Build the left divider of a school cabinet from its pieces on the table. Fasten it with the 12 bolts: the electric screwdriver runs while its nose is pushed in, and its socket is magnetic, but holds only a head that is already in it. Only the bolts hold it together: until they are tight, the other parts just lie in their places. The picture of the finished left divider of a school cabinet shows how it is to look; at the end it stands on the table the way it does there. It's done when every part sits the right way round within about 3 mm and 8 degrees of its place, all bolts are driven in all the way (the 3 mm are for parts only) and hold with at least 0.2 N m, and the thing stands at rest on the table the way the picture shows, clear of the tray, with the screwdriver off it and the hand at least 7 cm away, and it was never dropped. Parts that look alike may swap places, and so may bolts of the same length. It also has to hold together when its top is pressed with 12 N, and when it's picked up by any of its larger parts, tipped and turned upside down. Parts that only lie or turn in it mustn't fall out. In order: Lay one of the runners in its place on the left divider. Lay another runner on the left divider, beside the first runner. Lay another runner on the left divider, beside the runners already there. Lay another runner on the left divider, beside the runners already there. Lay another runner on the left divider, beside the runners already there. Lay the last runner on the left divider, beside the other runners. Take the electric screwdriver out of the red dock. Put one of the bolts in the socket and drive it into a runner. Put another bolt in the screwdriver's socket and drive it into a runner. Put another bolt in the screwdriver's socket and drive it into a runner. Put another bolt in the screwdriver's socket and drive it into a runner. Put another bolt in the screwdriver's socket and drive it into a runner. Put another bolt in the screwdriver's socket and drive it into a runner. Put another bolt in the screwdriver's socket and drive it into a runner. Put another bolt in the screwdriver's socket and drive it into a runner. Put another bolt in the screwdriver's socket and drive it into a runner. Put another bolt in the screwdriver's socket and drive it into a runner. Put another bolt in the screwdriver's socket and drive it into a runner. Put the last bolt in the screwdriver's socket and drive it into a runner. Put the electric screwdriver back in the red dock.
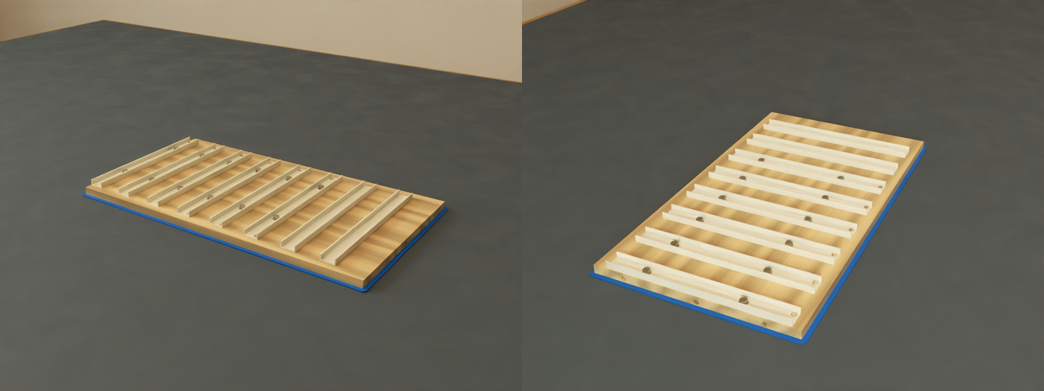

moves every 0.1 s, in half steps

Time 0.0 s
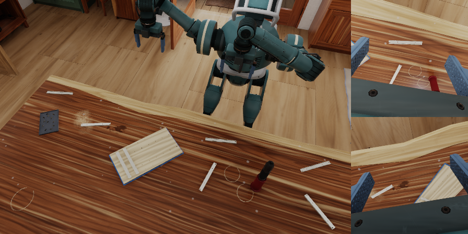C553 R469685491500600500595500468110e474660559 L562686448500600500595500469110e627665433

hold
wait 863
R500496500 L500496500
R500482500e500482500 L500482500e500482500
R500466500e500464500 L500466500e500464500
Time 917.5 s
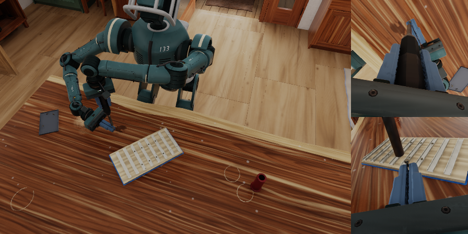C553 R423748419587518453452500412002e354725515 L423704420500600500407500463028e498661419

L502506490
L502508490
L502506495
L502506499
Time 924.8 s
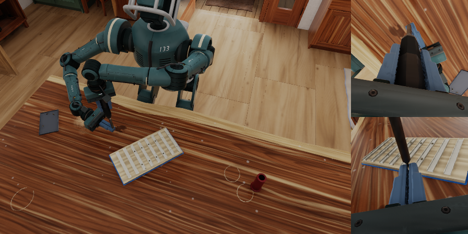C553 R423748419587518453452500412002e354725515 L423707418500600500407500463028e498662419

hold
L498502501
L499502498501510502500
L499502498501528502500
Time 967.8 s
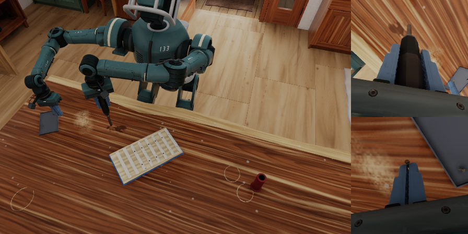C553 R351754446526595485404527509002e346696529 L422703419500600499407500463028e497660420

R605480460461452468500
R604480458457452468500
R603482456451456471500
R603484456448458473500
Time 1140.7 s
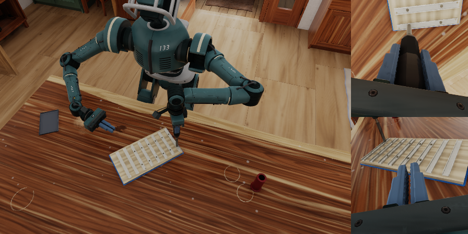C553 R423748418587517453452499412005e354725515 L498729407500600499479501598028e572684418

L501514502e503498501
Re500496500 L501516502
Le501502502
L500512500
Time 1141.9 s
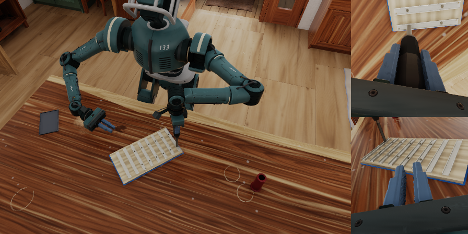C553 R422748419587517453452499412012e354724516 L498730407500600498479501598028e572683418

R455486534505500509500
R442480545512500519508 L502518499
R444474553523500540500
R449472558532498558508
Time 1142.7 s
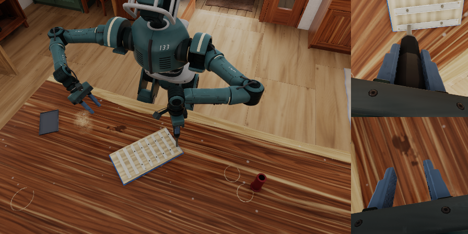C553 R400736443550582472453499412040e346695529 L498730407500600499479501598028e572683418

R448466565539500572500
R452466560536500567500
R465472545528500551500
R479480529518500531500
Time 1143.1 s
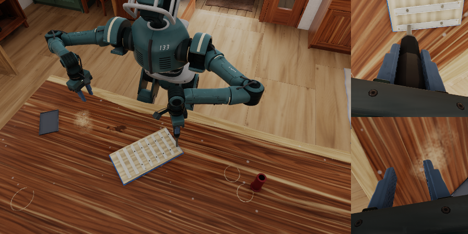C553 R389729455506600494452498412040e345694519 L498730407500600499479501598028e572683418

R491490514510498515500
hold
R501502497503500501500
hold
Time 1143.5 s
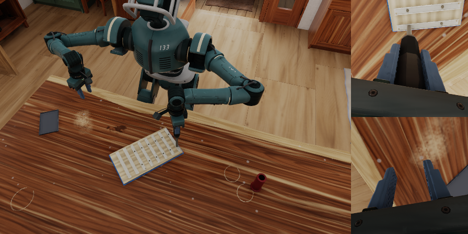C553 R388728457499600498452498412040e345694516 L498730407499600499479501598028e572683418

R500500500
R500500500
hold
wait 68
L502506499
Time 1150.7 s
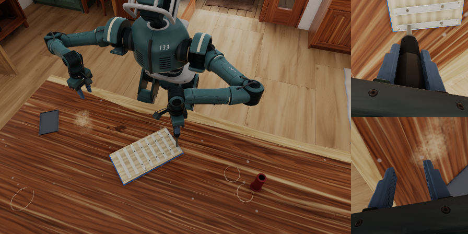C553 R388728457499600499452498412040e345694516 L498730407500600499479501598028e572683418

L502484499
L509458495
L521438489
L536434479
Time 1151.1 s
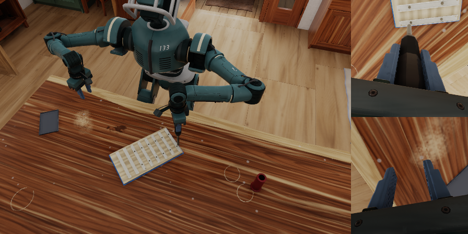C553 R388728457499600499452498412040e345694516 L500725406500600499479501598028e573681419

L557450466
L574468455
L580478450
L580480450
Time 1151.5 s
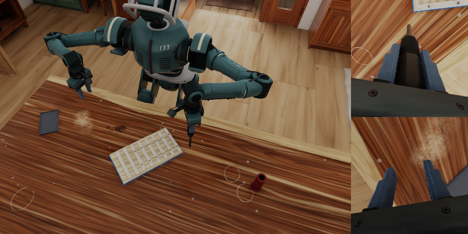C553 R388728457499600499452498412040e345694516 L515714397499600500479500598028e582680426

L579478453499500498500e533496530
L583478451
L584480450
L586482449
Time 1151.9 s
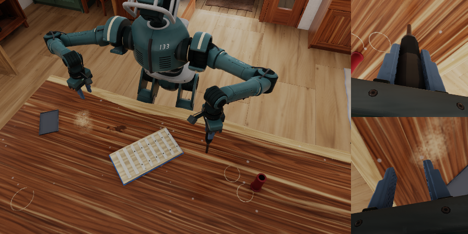C553 R388728457499600499452498412040e345693516 L534710386500600500479500598028e588680432

L585480447
L586480445
L585480443
L584480445
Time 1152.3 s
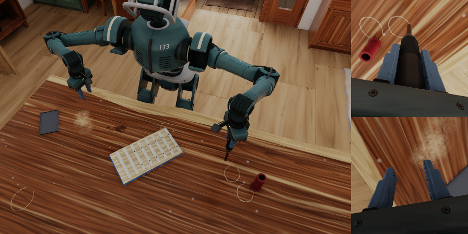C553 R388728457499600499452498412040e345693516 L553706375500600500479500598028e590680433

L582480449
L578480451
L578480451
L578480451
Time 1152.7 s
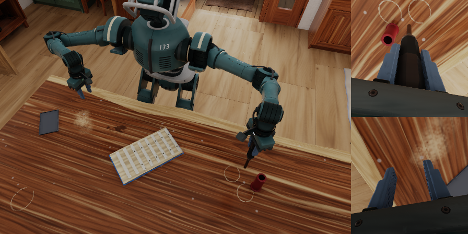C553 R388728457499600499452498412040e345693516 L571702364500600500479500598028e587678431

L575484453
L561494462
L539508475
L519514488
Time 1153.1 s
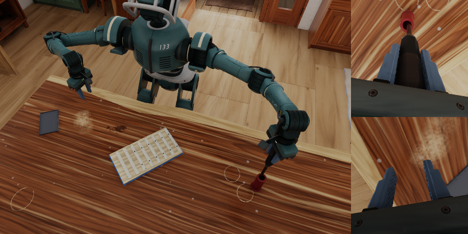C553 R388728457499600499452498412040e345693516 L585702356500600500479500598028e582675426

L506508495
hold
hold
hold
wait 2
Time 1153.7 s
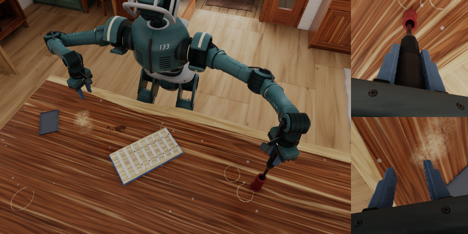C553 R388728457499600499452498412040e345693516 L585703356501600500479501598028e582676426

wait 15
L498500501
L499512503
L500528504
L500542504
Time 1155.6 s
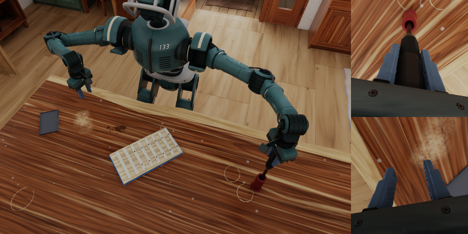C553 R388728457499600499452498412040e345693516 L585706356501600500479501598028e583677427

L499550503
L499552503
L501554502
L501552502
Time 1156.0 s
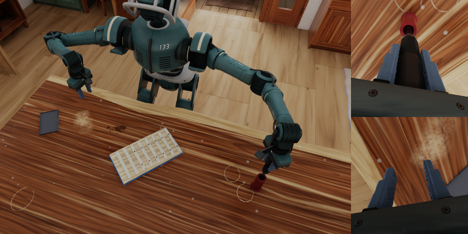C553 R388728457499600499452498412040e345693516 L585718357501600500479501598028e586682429

L503548501
L503538501
L499528498
L499518498
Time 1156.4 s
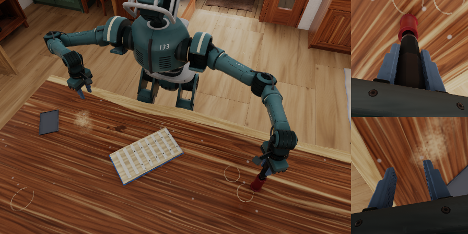C553 R388728457499600499452498412040e345693516 L586727357501600500479501598028e588685431

L499510498
L500508500e500494500
L500506500
L500502500
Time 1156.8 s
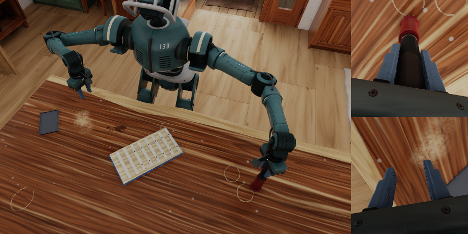C553 R388728457499600499452498412040e345693517 L586730356501600499479501598028e588685431

hold
hold
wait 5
L500500500500500500522
hold
